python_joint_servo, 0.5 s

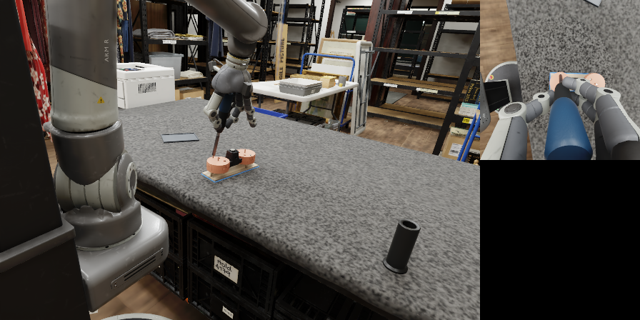R joints -41 -6 -44 114 -10 79 -19, 472 34 183, 7 27 -96, 98 -21 1, 18, tips 0 -18 174, 30 13 176, 0 23 178, -30 102 174. Torso joints 533. Base. Camera -186 -488 427, 76 52 -40, 59 -81 7
arm.servo_j([-0.715, -0.102, -0.771, 1.996, -0.167, 1.383, -0.326])
arm.gripper.move(0.018)
arm.move_thumb(0.000, -0.018, 0.174)
arm.move_index(0.030, 0.013, 0.176)
arm.move_middle(0.000, 0.023, 0.178)
arm.move_ring(-0.030, 0.102, 0.174)
torso.move(0.533)
base.move(0.000, 0.000, 0.000)

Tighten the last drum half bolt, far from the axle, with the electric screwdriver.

arm.servo_j([-0.716, -0.100, -0.768, 2.001, -0.164, 1.373, -0.320])
arm.gripper.move(0.003)
arm.move_thumb(0.000, 0.004, 0.164)
arm.move_index(0.030, 0.004, 0.172)
arm.move_middle(0.000, -0.005, 0.166)
arm.move_ring(-0.030, 0.109, 0.169)
